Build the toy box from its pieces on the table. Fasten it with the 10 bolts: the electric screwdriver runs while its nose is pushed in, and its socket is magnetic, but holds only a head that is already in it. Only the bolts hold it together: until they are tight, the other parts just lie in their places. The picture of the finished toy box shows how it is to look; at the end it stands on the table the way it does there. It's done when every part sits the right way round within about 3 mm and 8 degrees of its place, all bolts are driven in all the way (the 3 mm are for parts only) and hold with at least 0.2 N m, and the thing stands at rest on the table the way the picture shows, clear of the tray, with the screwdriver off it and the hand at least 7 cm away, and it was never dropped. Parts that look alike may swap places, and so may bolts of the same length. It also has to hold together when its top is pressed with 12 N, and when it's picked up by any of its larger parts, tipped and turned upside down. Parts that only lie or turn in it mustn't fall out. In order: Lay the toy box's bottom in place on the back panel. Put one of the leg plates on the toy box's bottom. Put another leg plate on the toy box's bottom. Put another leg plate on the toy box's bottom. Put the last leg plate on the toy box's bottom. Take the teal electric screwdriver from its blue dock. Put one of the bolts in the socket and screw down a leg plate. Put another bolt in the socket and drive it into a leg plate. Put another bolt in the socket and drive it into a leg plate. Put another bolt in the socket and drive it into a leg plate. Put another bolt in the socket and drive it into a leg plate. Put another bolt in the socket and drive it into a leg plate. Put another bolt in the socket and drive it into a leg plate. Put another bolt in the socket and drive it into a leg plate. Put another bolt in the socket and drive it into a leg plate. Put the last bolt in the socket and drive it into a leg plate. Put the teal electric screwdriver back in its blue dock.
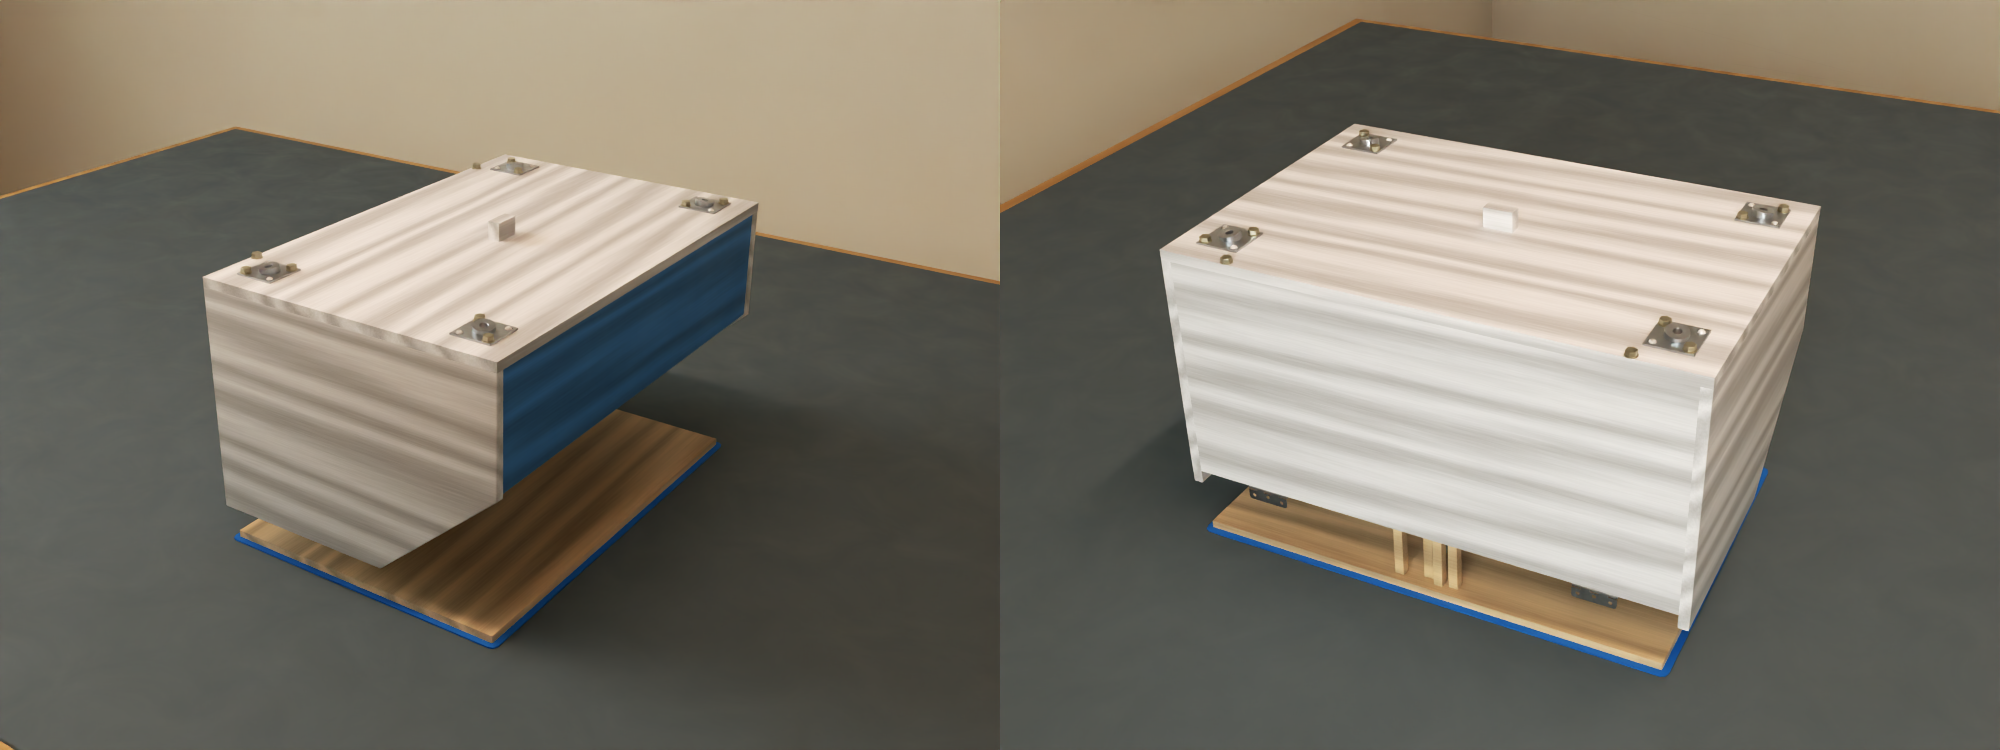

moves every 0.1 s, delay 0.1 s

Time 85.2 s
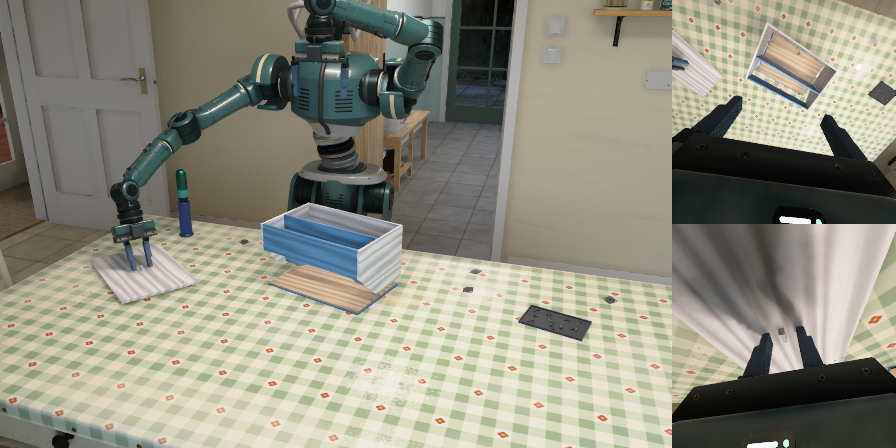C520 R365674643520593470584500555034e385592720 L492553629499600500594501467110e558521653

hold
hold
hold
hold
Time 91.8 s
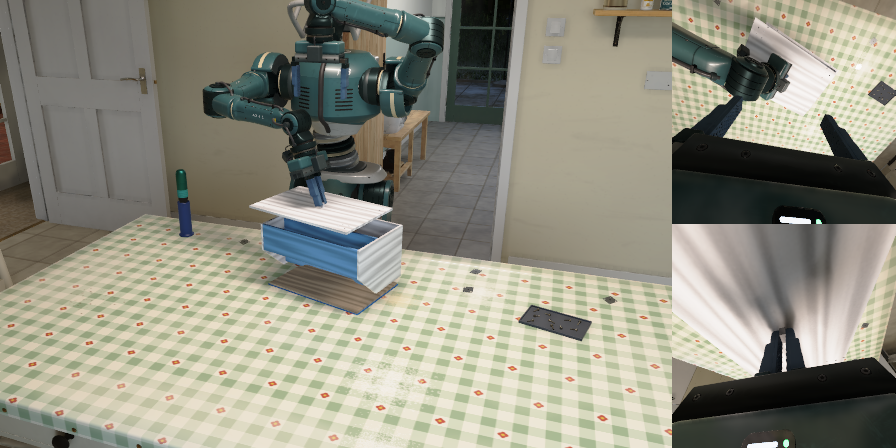C520 R494622624528594479561500579007e421565684 L492553629499600500594501467110e559520653

R514512497
R507514498
R503513499
R501510501e502501499
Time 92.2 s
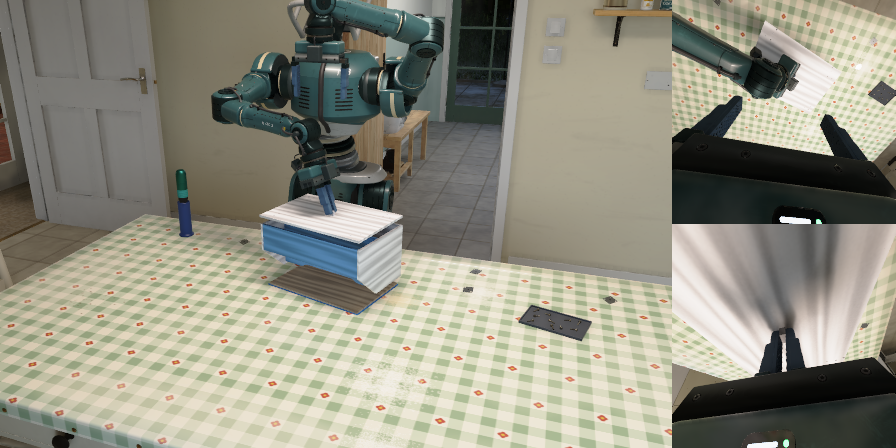C520 R498628623529593479560499580007e426569683 L492553629499600500594501467110e559520653

R500505501
hold
R500499500
hold
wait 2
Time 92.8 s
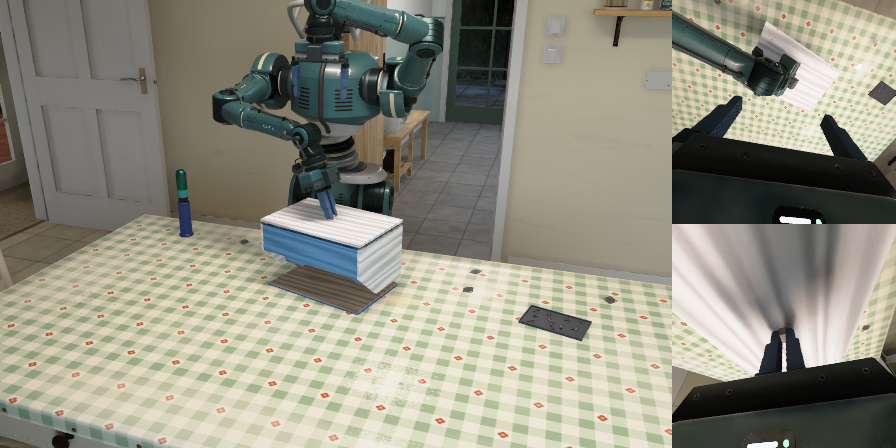C520 R498629623529593479560499580007e426569683 L492553629499600500594501467110e559520653

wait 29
R500500501499500501500
R500502501
R500503501
R500503501
R500503501
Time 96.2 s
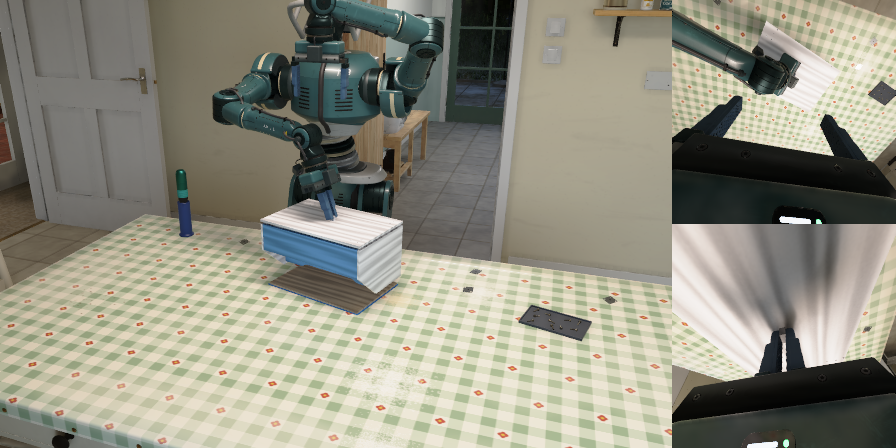C520 R498630623528593478560500580007e426569683 L492553629499600500594501467110e559520653

R500502501
R500502501
R500503501
R500505501
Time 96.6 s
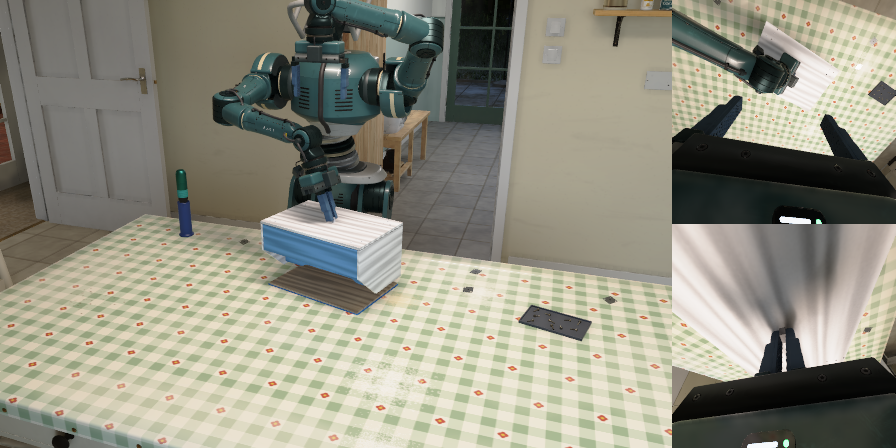C520 R498631623528593478560500580007e426569683 L492553629499600500594501467110e559520653

R500506501
R500499500
R500499501
hold
hold
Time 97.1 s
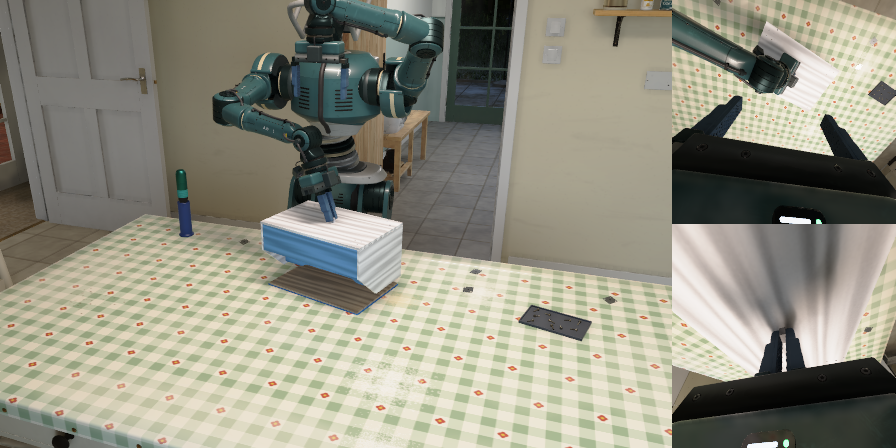C520 R498631623529593478560501580007e426570683 L492553629499600500594501467110e559520653

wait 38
R500498501
R500496501
R500495501
R499495501
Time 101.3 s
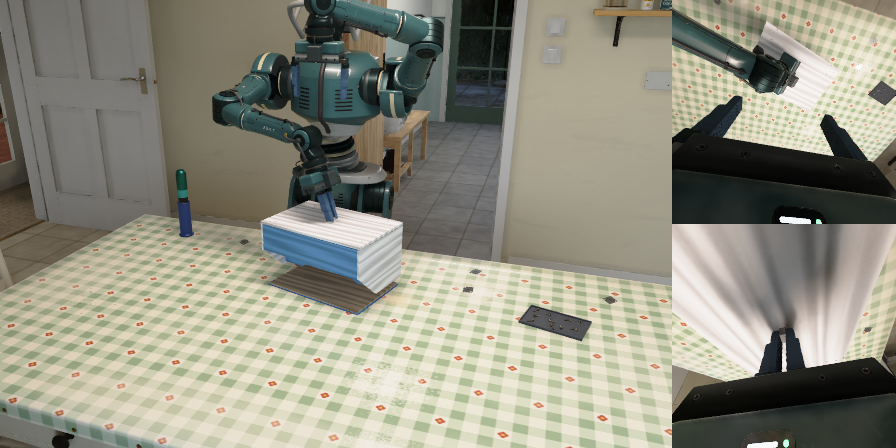C520 R498630624529593478560500580007e425569683 L492553629499600500594501467110e559520653

hold
hold
R500499499
hold
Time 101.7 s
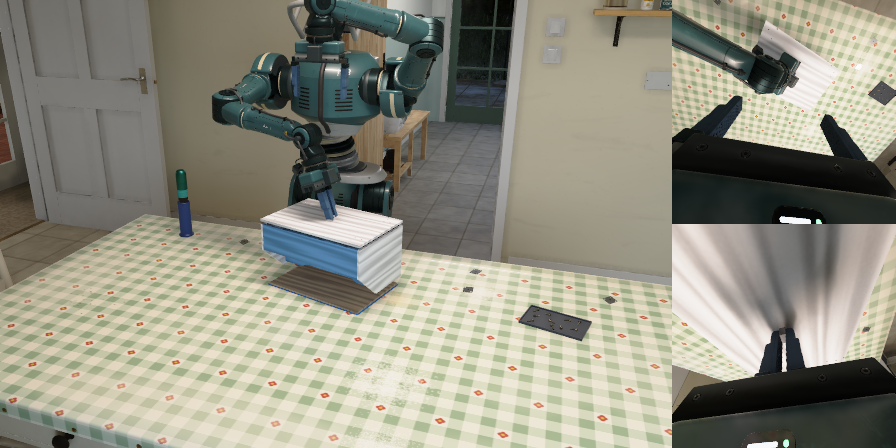C520 R498629624528593478560500580007e425569683 L492553629499600500594501467110e559520653

hold
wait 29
R500500501
R500501501
R500502501
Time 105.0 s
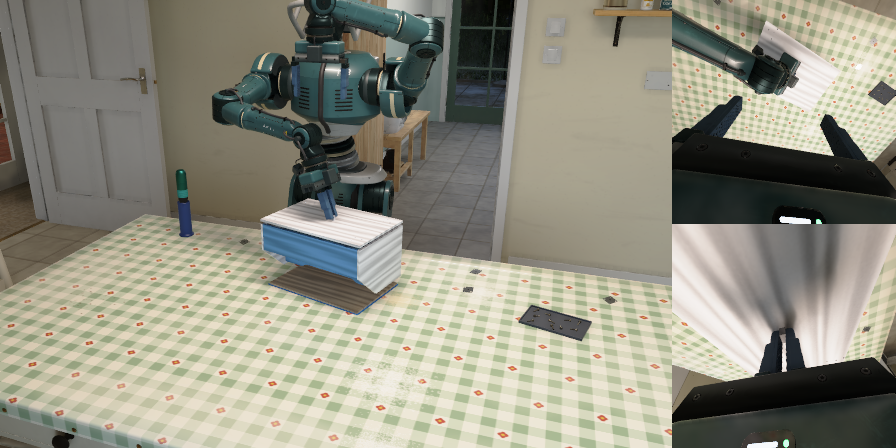C520 R498630624528593478560500580007e425569683 L492553629499600500594501467110e559520653

R500503500
R500503500
R500503500
R500504500
R500499500
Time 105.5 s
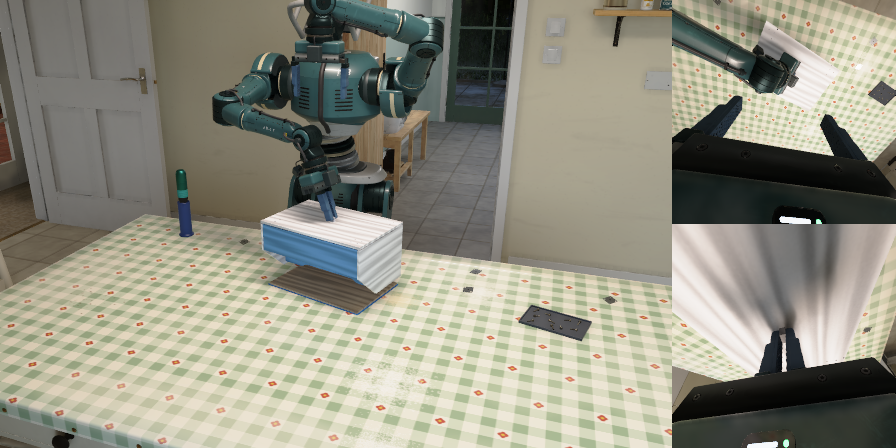C520 R498631624529593478560500580007e426570683 L492553629499600500594501467110e559520653

hold
hold
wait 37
R500498500
R500497499
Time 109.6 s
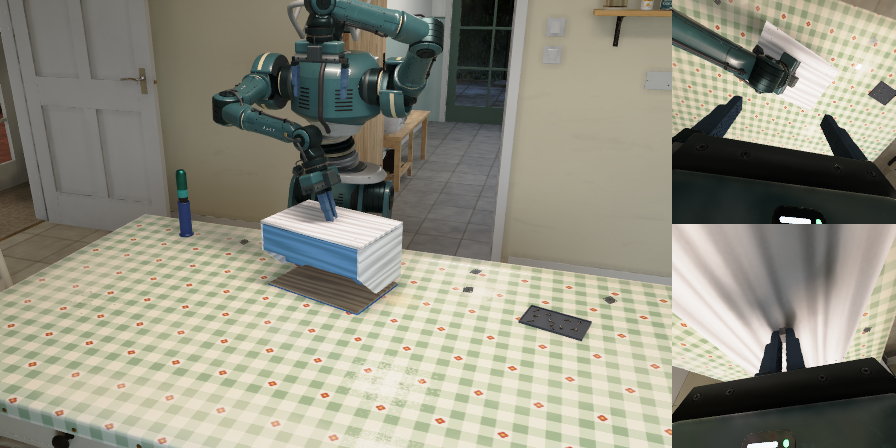C520 R498631624528593478560500580007e426570683 L492553629499600500594501467110e559520653

R500495499
R500496500
R500497501
R499498500
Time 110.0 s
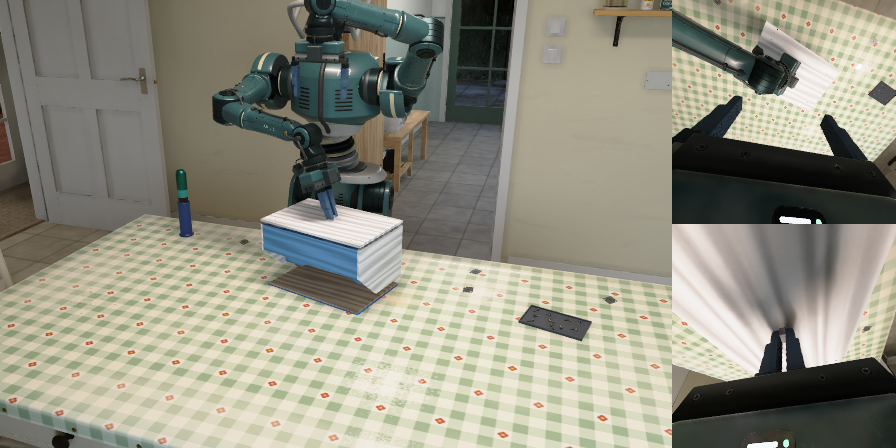C520 R499629623528593478560500580007e425569683 L492553629499600500594501467110e559520653

hold
hold
hold
hold
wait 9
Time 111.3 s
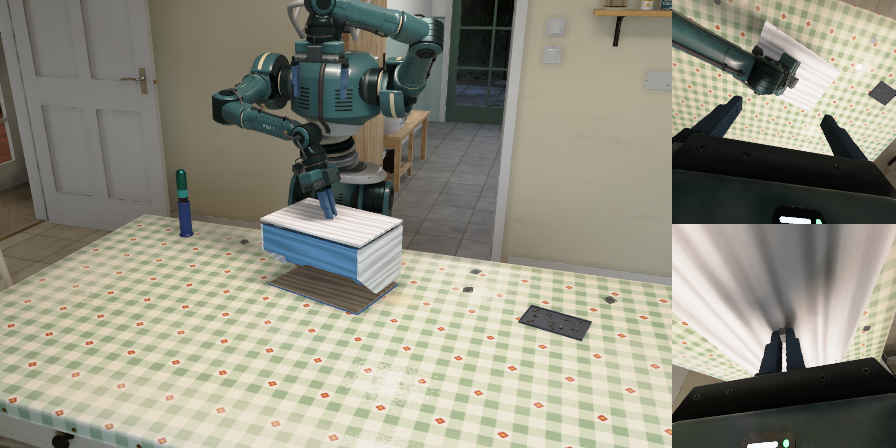C520 R498629623528593478560500580007e425569683 L492553629499600500594501467110e559520653

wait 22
R500501500
R500502500
R500503501
R500502501
R500502500
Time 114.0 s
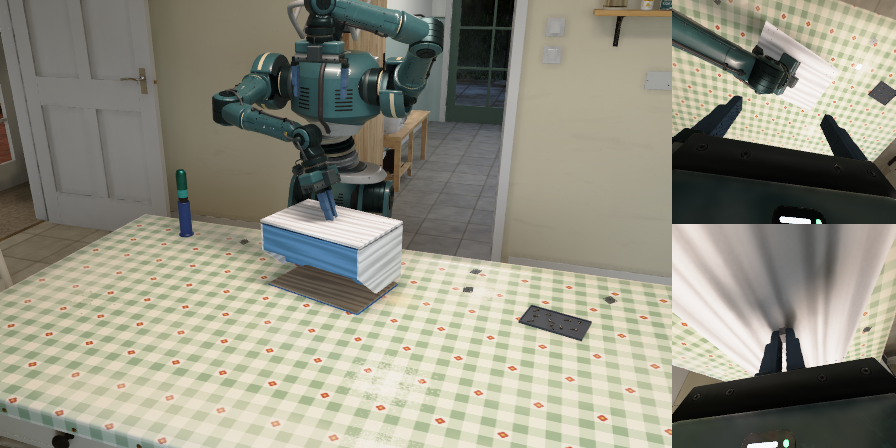C520 R498630624528593478560500580007e425570684 L492553629499600500594501467110e559520653

R500503500
R501504500
R500504500
R500499500
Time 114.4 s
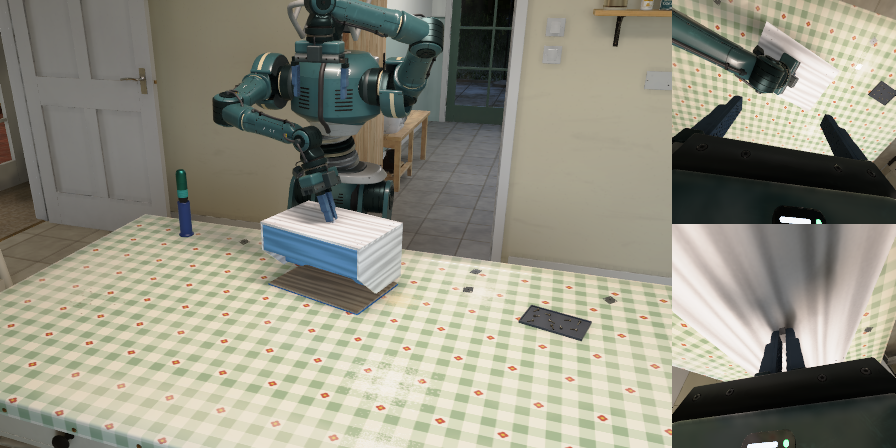C520 R498631623528593478560500580007e426570683 L492553629499600500594501467110e559520653

hold
hold
hold
hold
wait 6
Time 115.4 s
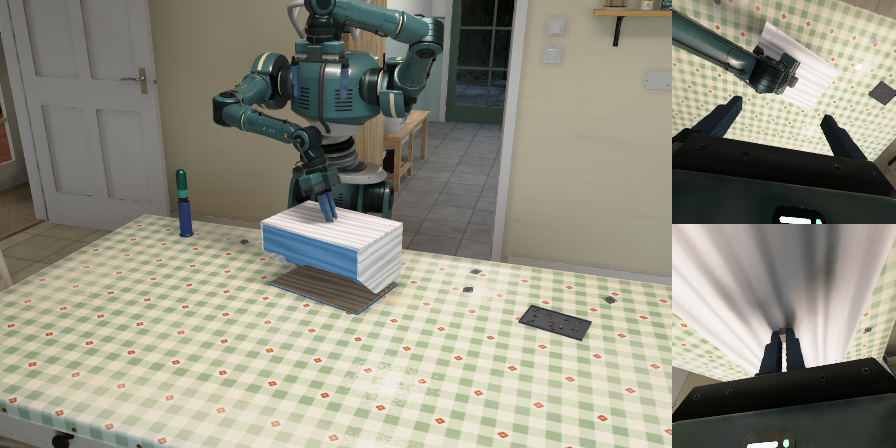C520 R498631623528593478560500580007e426570683 L492553629499600500594501467110e559520653

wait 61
R500499501500500500527
R500500501
hold
hold
hold
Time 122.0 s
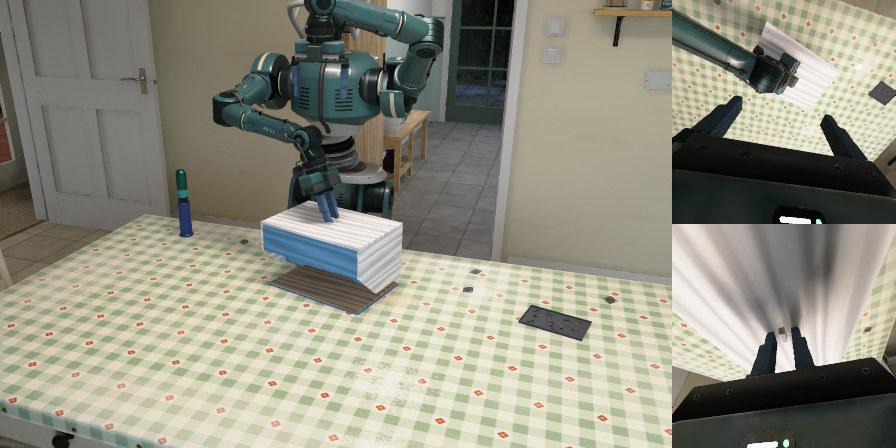C520 R498631624528593478560500580031e426570684 L492553629499600500594501467110e559520653

hold
R500500500
R500498500
R500494500
R499487501
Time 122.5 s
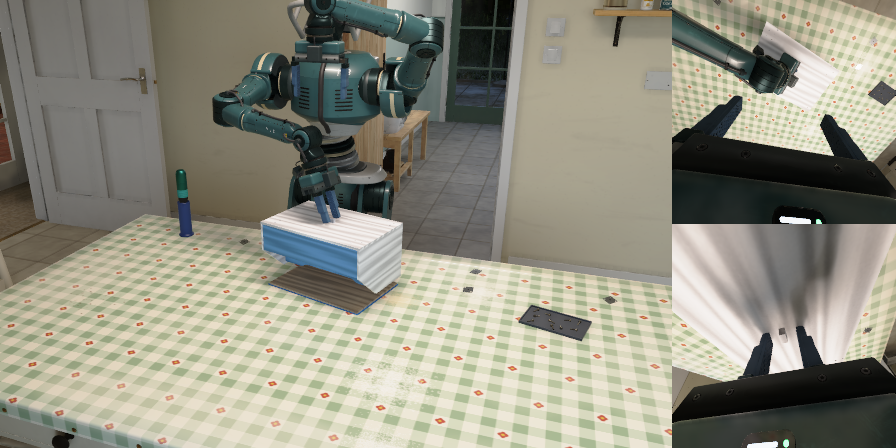C520 R498630624528593478560500580034e426570683 L492553629499600500594501467110e559520653

R498480502500499501505
R492479508499497502500
R486481515498494504500
R478488523498490507497
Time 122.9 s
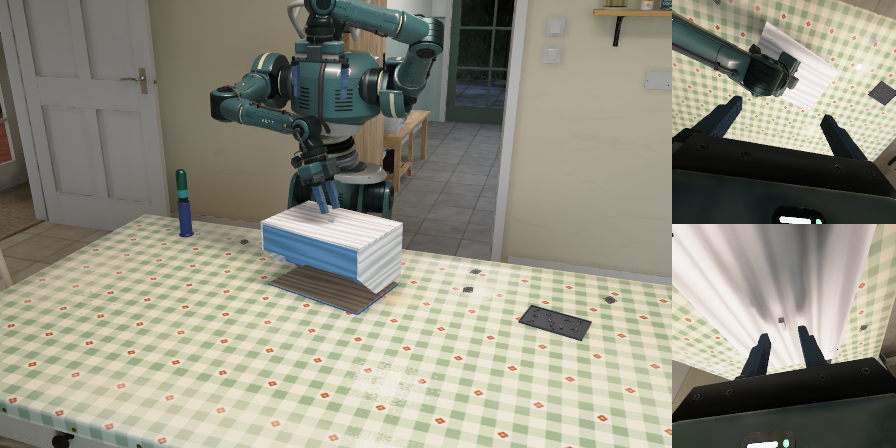C520 R496623626527594478558503582039e421565685 L492553629499600500594501467110e559520653

R472496530498487509500e473486511
R467505535498485511500 Le500500500
R466509537498483512500e470490515
R465514538498483512500 Le498504501
